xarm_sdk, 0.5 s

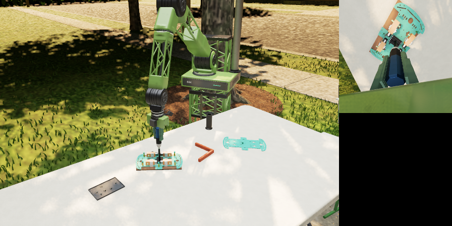R 825 28 909, 1 0 -100, 22 98 0, 28. Base. Camera 1951 667 1641, -81 -41 -41, -44 90 -2
arm.set_servo_cartesian([825.2, 27.7, 909.3, 179.8, 0.4, 167.5])
arm.set_gripper_position(226)
base.move(0.0, 0.0, 0.0)

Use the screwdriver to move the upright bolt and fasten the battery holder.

arm.set_servo_cartesian([824.9, 27.6, 906.9, 180.1, 0.3, 167.4])
arm.set_gripper_position(122)
